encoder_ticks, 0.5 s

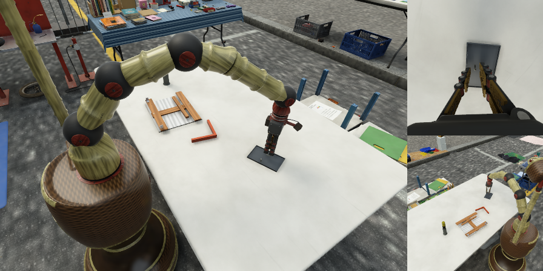R joints 20 41 20 63 0 56 -140, 717 -254 54, 0 1 -100, -87 -50 0, 24. Torso joints 121. Base. Camera 79 -734 814, 38 63 -68, 86 -52 -1
2280,2511,2280,2765,2052,2684,451,24,121,0,0,2048

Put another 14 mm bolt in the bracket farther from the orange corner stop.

2279,2514,2282,2764,2049,2677,454,24,121,0,0,2048
